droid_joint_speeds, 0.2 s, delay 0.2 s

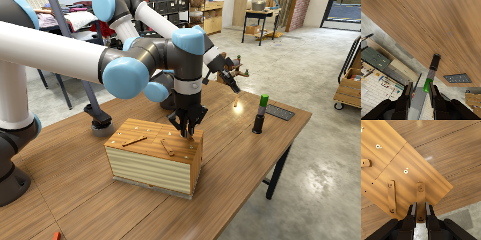R joints 35 24 79 101 87 56, 504 74 224, -5 3 -100, 35 93 1, 15. L joints -21 -29 149 164 87 28, 462 417 235, 66 19 -72, -61 70 -37, 32. Camera 854 -306 619, -58 58 -57, 72 70 -3

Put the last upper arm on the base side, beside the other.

[0.01, 0.01, 0.08, 0.12, 0.03, 0.02, 1.00, -0.58, 0.00, -0.03, -0.52, -0.04, 0.20, 0.63]
